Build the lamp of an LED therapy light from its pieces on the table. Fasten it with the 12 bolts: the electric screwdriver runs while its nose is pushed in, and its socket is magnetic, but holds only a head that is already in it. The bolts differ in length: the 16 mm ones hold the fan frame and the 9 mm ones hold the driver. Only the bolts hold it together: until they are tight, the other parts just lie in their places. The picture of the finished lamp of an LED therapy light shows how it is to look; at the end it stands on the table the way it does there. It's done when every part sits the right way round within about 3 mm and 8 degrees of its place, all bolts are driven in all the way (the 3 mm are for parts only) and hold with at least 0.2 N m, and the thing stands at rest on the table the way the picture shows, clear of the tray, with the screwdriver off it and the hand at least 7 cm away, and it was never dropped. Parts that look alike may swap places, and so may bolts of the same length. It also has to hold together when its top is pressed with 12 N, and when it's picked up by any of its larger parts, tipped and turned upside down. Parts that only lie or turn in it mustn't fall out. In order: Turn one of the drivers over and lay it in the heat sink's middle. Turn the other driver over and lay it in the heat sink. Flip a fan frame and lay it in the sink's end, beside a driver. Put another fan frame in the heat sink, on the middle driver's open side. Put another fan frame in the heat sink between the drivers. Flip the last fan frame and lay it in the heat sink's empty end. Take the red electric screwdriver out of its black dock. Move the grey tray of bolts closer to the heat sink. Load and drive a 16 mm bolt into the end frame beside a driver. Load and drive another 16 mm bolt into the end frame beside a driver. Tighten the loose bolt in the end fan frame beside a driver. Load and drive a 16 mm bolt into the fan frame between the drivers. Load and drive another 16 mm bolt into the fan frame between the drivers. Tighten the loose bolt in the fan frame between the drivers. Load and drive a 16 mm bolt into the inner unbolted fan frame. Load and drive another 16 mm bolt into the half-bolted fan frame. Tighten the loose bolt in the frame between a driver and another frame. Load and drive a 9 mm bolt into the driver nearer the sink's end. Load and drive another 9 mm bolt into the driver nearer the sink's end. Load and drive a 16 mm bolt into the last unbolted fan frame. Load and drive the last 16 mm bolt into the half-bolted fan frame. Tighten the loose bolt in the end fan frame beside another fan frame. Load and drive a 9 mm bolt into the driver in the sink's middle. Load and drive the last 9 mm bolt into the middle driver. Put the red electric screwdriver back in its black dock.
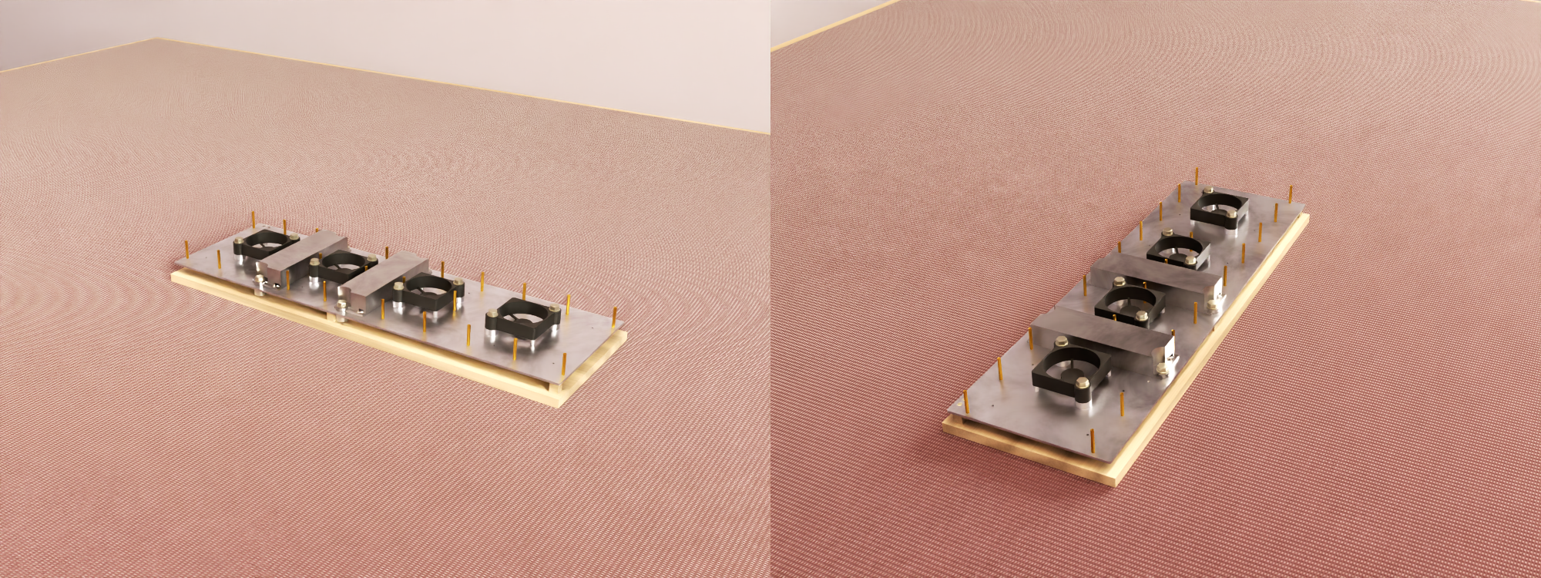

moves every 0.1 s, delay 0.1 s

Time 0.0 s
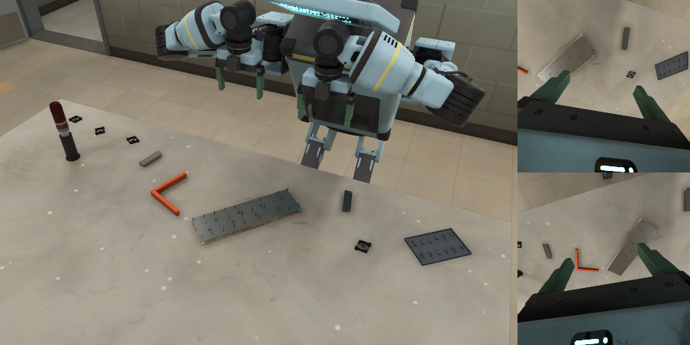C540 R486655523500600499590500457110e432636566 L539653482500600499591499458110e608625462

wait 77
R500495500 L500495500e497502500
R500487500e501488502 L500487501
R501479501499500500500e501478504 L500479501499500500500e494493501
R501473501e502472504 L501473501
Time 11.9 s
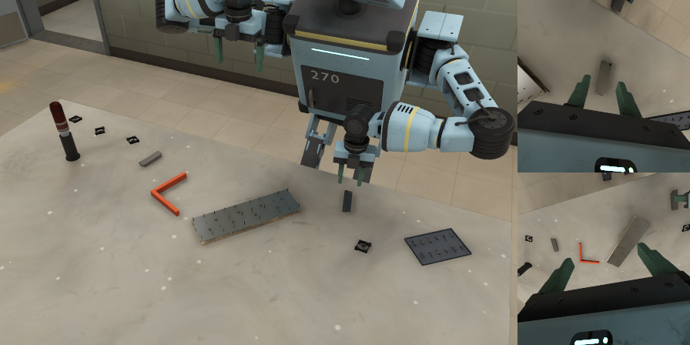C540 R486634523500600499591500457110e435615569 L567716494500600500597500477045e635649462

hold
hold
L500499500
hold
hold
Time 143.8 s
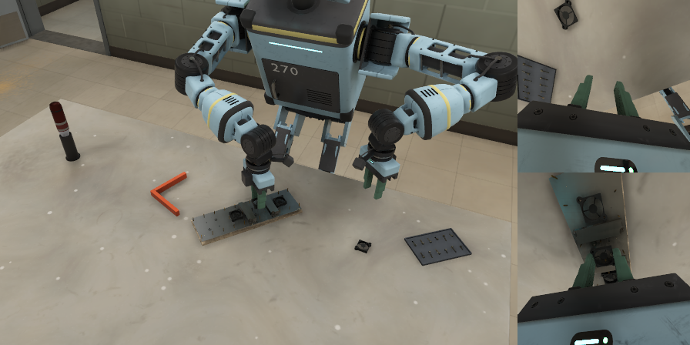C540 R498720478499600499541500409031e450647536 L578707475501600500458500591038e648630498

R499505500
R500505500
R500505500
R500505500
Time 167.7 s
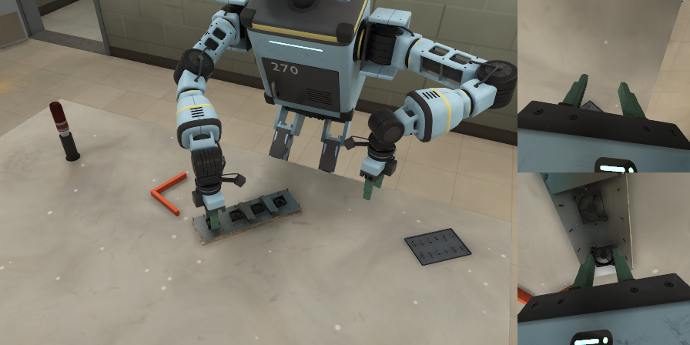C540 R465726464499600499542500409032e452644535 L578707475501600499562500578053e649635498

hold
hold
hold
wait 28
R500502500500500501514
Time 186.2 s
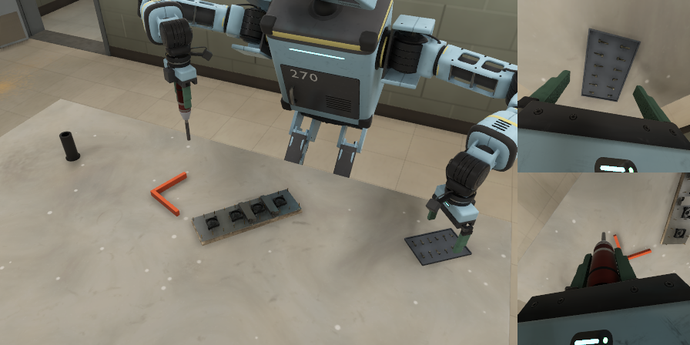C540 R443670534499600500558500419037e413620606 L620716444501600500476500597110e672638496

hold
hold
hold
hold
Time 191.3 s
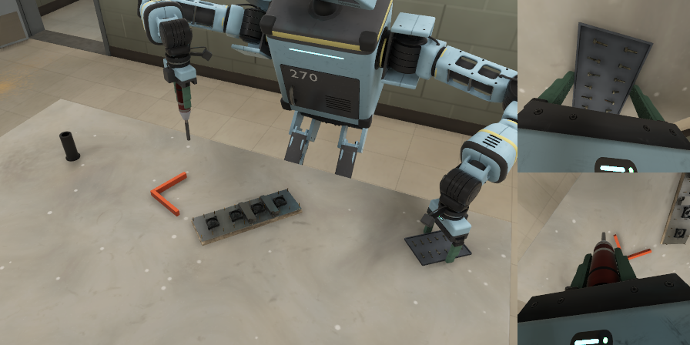C540 R442670534499600500558500419037e413620606 L620730445501600500474500597096e670642494

hold
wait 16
L500497500
L499488500
L499476500
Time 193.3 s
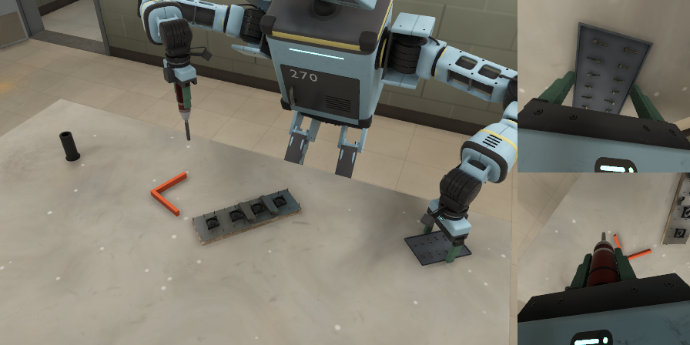C540 R442670534499600500558500419037e413620606 L620729445501600501474500597096e670641494

L499467499
L496465501
L480473502500502500500
L464484503500503500500e485493483
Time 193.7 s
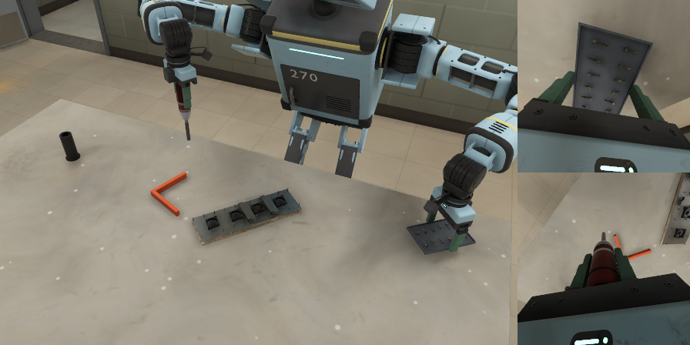C540 R442670534499600500558500419037e413620606 L617717446501600500475500597096e671639495

L453492505500503500500
L450494506499503500500
L449495506499504500500
L451497506500504500500
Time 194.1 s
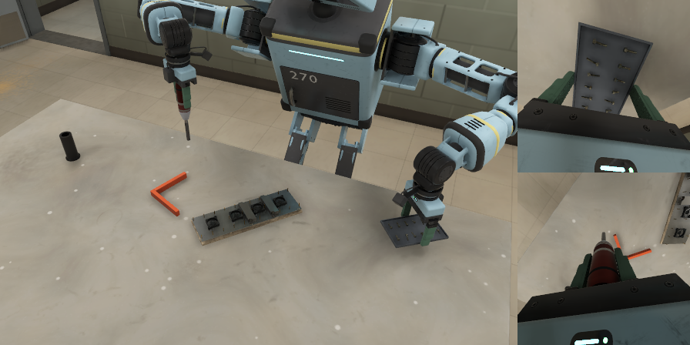C540 R442670534499600500558500419037e413621606 L596715448502600500480501598096e659637485

L451498506500504501500
L451498506500503501500
L451498506500503500500e460498480
L451497506500504500500
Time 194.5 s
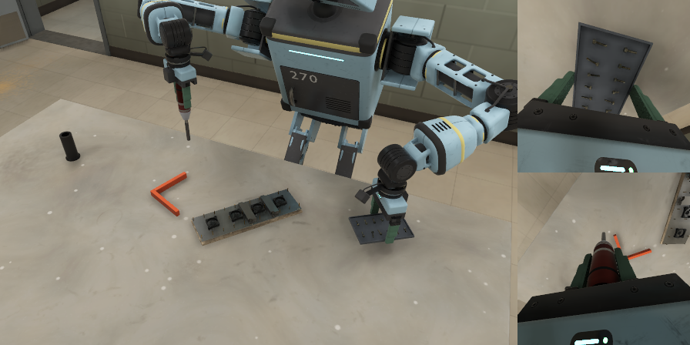C540 R442670534499600500558500419037e413620606 L575716450501600500484500599096e644638475

L451499505500504500500
L456503505500503500500
L466509504499502501500e468505492
L480517503
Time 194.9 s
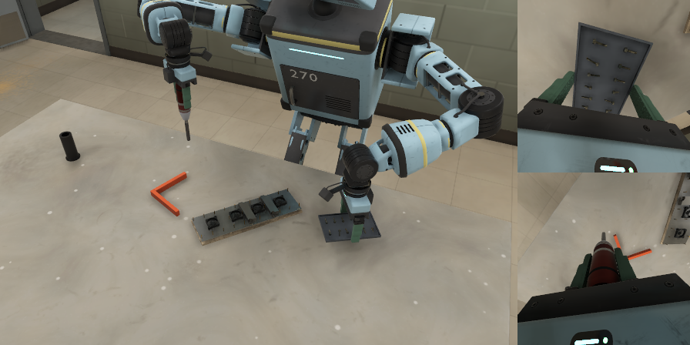C540 R442670534499600500558500419037e413619606 L556718452501600500489500599096e627639470

L492518501
L500514501
L501505500500501500500
L501499500
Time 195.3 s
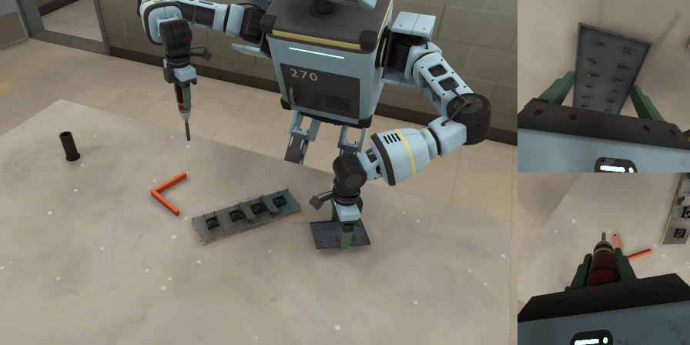C540 R442670534499600500558500419037e413619606 L554725453501600500490501599096e624643469

hold
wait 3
L500498500
L500500500500499500500
L500502501
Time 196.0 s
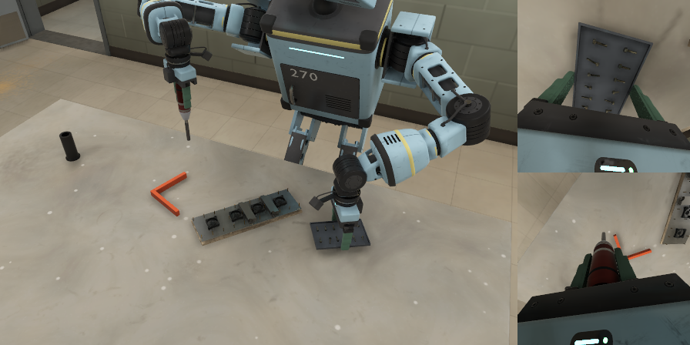C540 R442670534499600500558500419037e413619606 L554726452501600500490501599096e624643469

L501502502
L501502501
L501502501
L501502501
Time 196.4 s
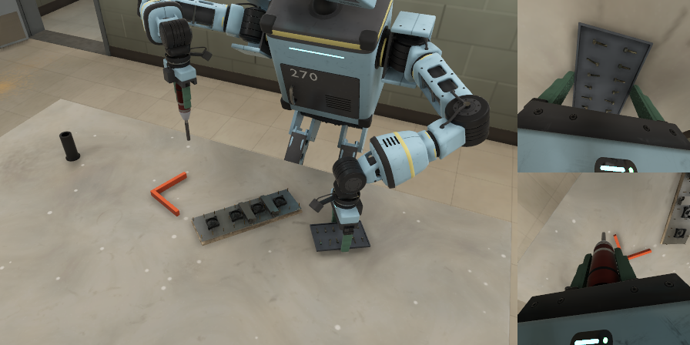C540 R442670534499600500558500419037e413619606 L554728453501600500489500599096e623644470

L501502500
L501501500
L500501500
L500500500
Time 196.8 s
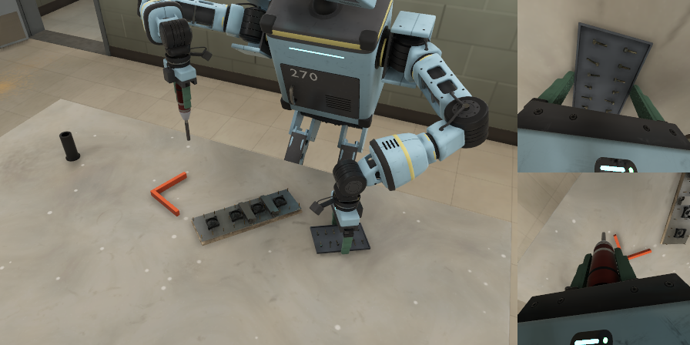C540 R442670534499600500558500419037e413619606 L555730453501600500489500599096e623645470

hold
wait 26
L500501500499500500514
hold
hold
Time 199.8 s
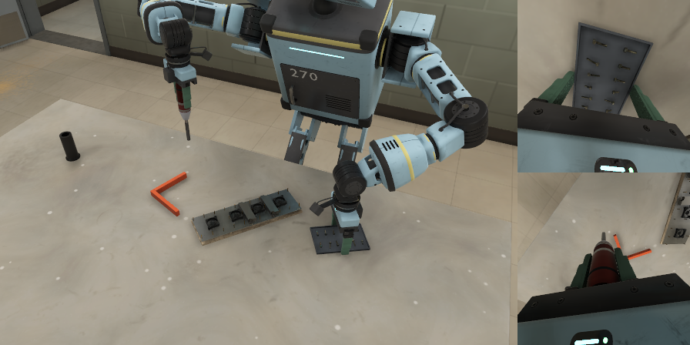C540 R442670534499600500558500419037e413619606 L554730453501600500489500599096e623646470

hold
hold
L500501501500500500500
hold
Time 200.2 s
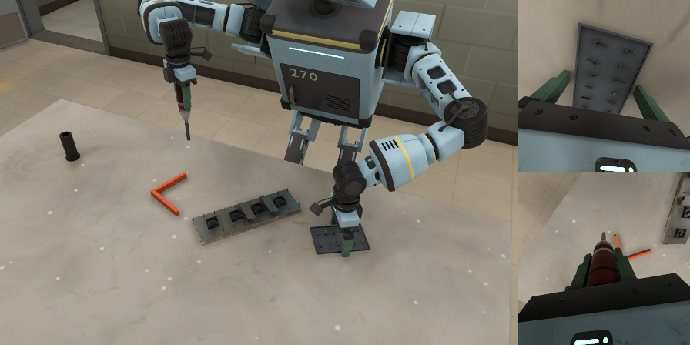C540 R442670534499600500558500419037e413619606 L554730453501600500489500599110e623646470

R507499498499499499500 L501493500
R516499494499498497500 L501484499e503489499
R530499489498497495500 L501476499
R542499485497495493500 L501472500500498500500
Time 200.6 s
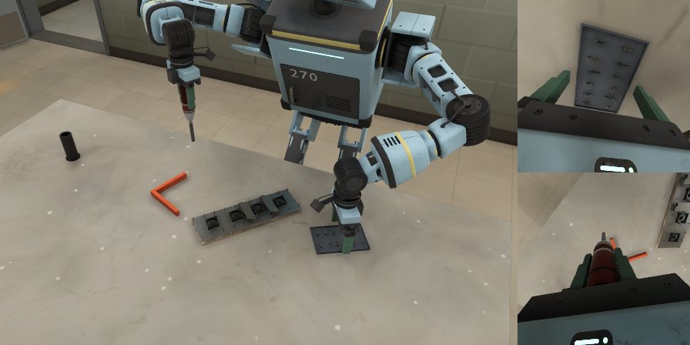C540 R449670532504600498560496420037e413619602 L555725453501600500489500599110e625642469

R549499482496494493500 L500476502500487500500
R551500481495494492500e506490471 L499486506500473500500
R551500481495494491500 L499495508500464500500
R550499482495493491500 L499498508500461500492e500497500
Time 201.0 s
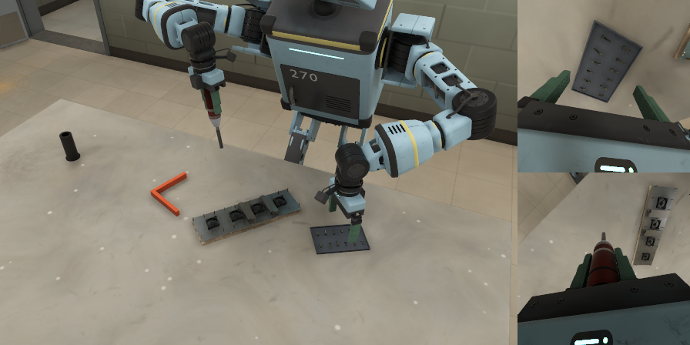C540 R471671524515599492566484427037e416615590 L554718455501600500456501590110e626639470

R551499482495493492500 L499499508500460500500
R551499481494494492500e511494467 L499498509500460500500
R551500481494494491500 L500499509500460500492
R552499480494494491500e515497466 L499498509500460500500
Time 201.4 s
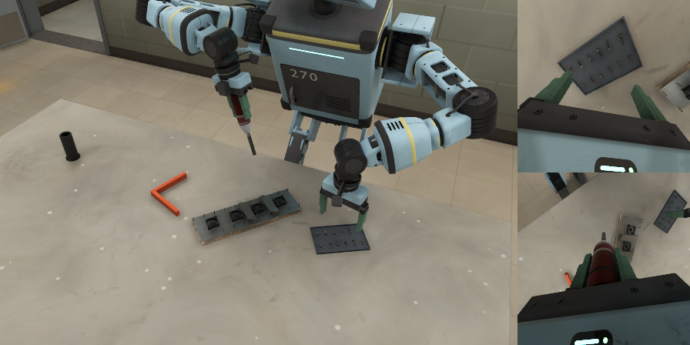C540 R493671515528595487570470435037e420613575 L554717458501600499413501549094e626638470

R551499480494494492500 L499499509500462500492
R550498480493494492500 L499498507500464500500
R546498481494495492500e518500469 L499498506500471500492e498497500
R540500483495496494500 L499500504500480500500
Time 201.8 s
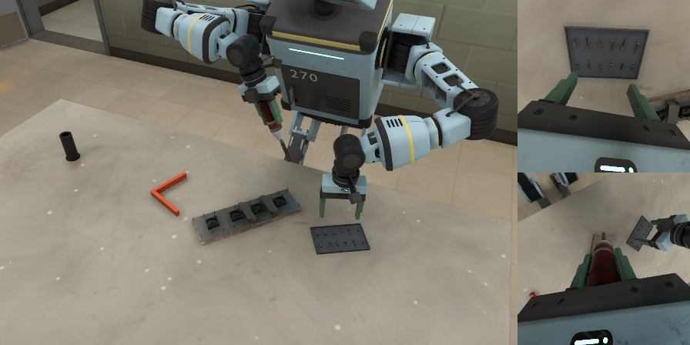C540 R514671507540590482572457445037e428613560 L554716462501600500400501499078e627639470

R530499487495497495500 L499500502500489500492
R520499491496498496500
R510498495 L500499501500499500492
hold
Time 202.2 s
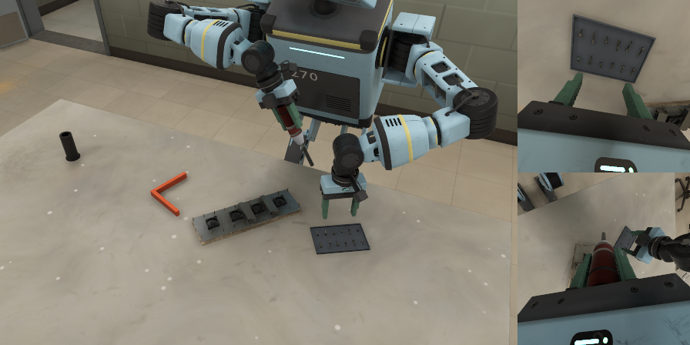C540 R524671503545587479571451449037e433614553 L554716462501600500401501489062e626639470

L500500500500500500492
hold
L500500500500500500492
hold
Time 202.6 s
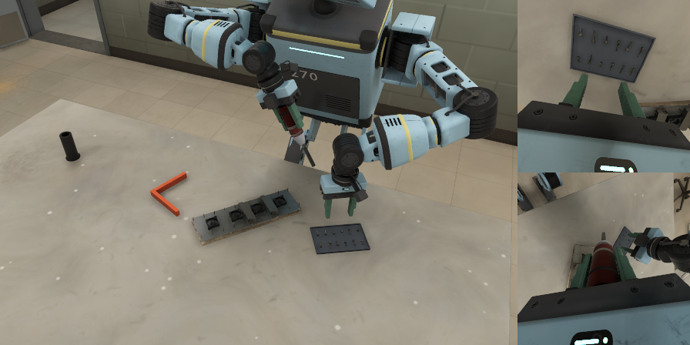C540 R524671503545587479571451449037e433614553 L554716462501600500401501489046e626639470

L500500500500500500492
hold
L500500500500500500492
hold
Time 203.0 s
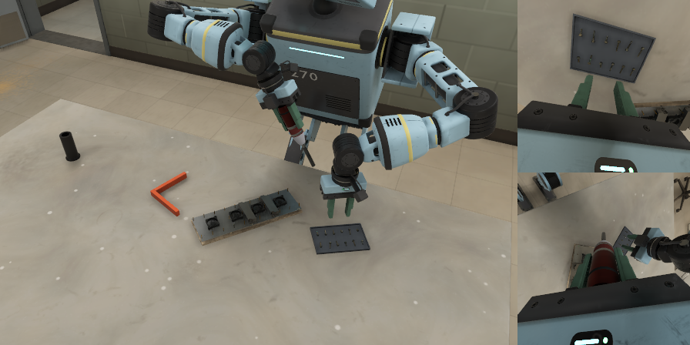C540 R524671503545587479571451449037e433614553 L554716462501600500401501488030e626639470

L500500500500500500492
hold
L500500500500500500492
hold
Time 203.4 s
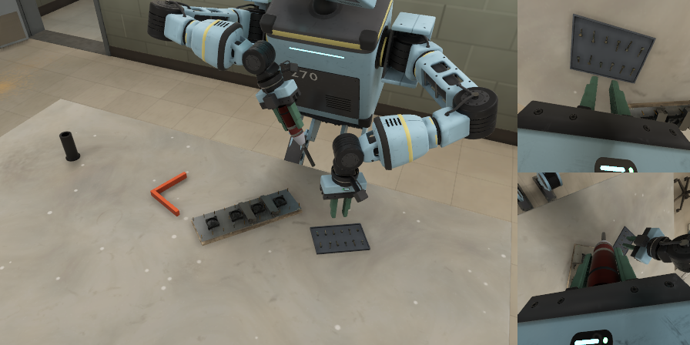C540 R524671503545587479571451449037e433614553 L554716462501600500401501488013e626639470

L500500501500500500496
hold
hold
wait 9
L499503499500502500500
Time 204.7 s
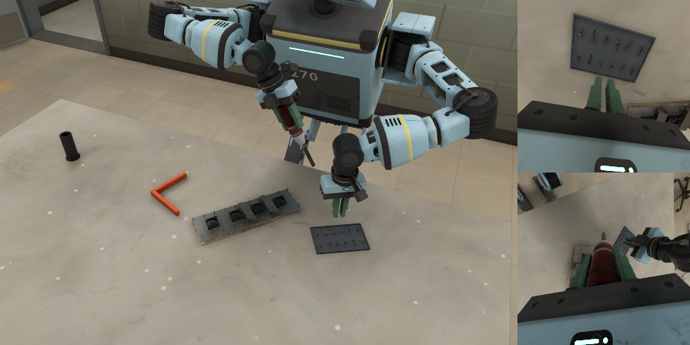C540 R524671503545587479571451449037e433614553 L554716462501600500401501488009e626639470

L497508498500503500500
L495513497500504500500
L494517496500505500500
L495514496500504500500
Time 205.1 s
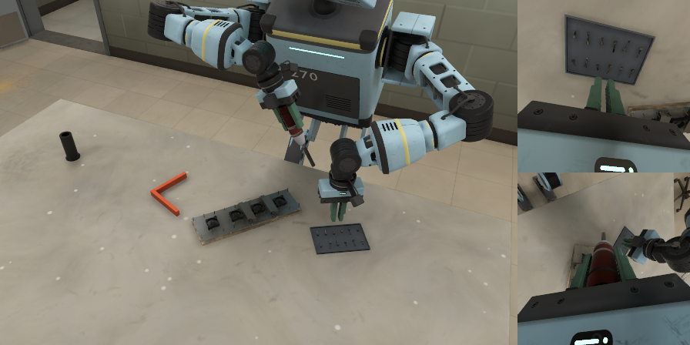C540 R524671503545587479571451449037e433614553 L552722461501600500400501494009e624642469

L498508498500503500500
L499503498
L499502499500501501500
L499502499
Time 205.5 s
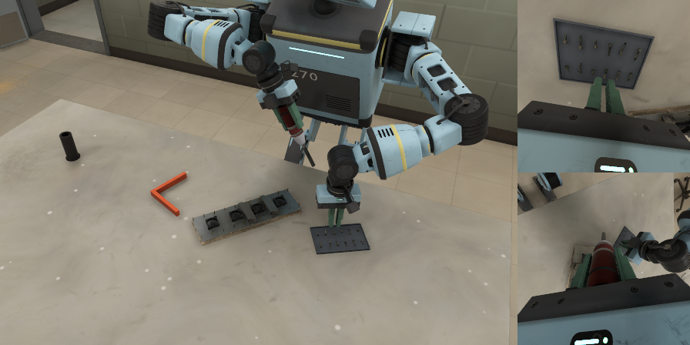C540 R524671503545587479571451449037e433614553 L551724460501600500400501497009e622643469

hold
L500501500
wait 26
L500501500
L500504500
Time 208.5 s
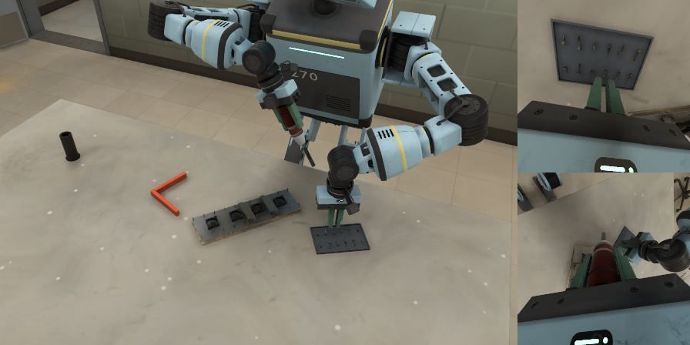C540 R524671503545587479571451449037e433614553 L551725460501600500400501498009e622643469

L500506500500499499500
L500506500
L500505500
L500505500
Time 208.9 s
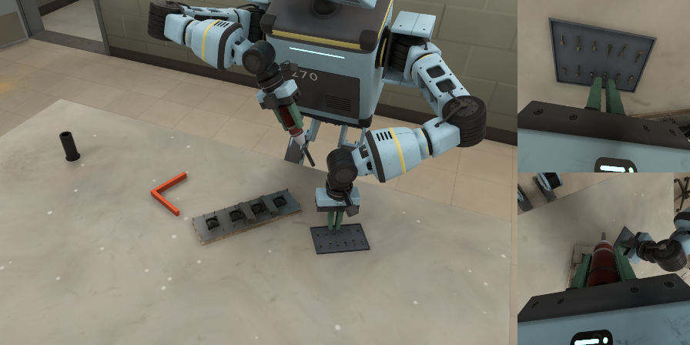C540 R524671503545587479571451449037e433614553 L551727460501600500400501497009e622645469

L499505500
L499505500
L500505500
L500505500
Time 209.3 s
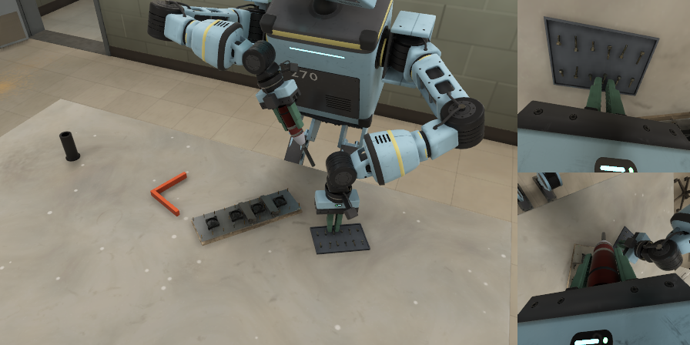C540 R524671503545587479571451449037e433614553 L550729460501600500400501497009e621646469

L500503500
L500500500
hold
hold
hold
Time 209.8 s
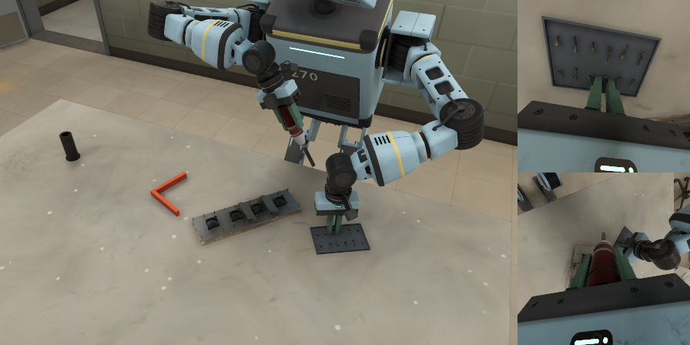C540 R524671503545587479571451449037e433614553 L551730460501600500400501497009e621646469

hold
hold
hold
L500500500500500500491
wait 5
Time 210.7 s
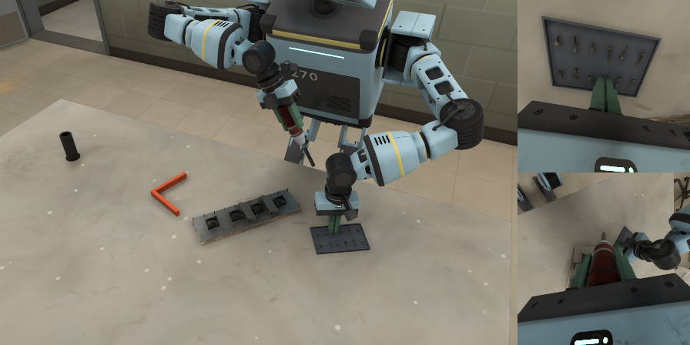C540 R524671503545587479571451449037e433614553 L551730460501600500400501497002e621646469

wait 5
L500497500
L499489500
L499480500500501501500
L500472502501503502500
L500472505502510504500
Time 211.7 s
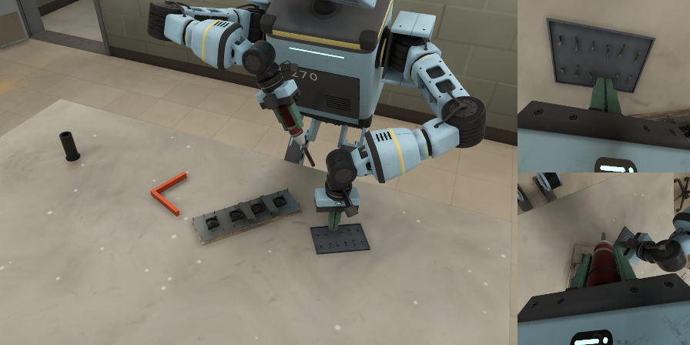C540 R524671503545587479571451449037e433614553 L550724460500600500400500498002e623643469

L500482512503521509500
L499492519503530514500
L498497522502534517500
L498497522500534517500e526504508
